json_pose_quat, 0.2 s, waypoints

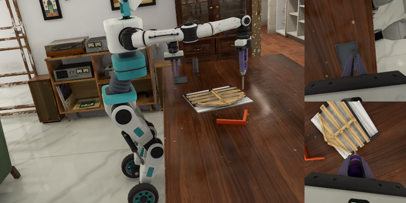R 629 -352 166, 0 -1 -100, 73 69 -1, 35. L 364 118 47, 0 1 -100, -96 26 0, 12. Base. Camera -128 -1794 663, 14 92 -37, 97 -20 -13
{"right": {"position": [0.629, -0.352, 0.166], "rotation": [0.001, -0.395, -0.919, 0.004], "gripper": 0.035}, "left": {"position": [0.364, 0.118, 0.047], "rotation": [0.002, -0.607, 0.795, 0.003], "gripper": 0.012}, "base": [0.000, 0.000, 0.000]}

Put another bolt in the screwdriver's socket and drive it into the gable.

{"right": {"position": [0.629, -0.351, 0.167], "rotation": [0.001, -0.395, -0.919, 0.003], "gripper": 0.000}, "left": {"position": [0.363, 0.119, 0.034], "rotation": [0.001, -0.616, 0.788, 0.001]}}
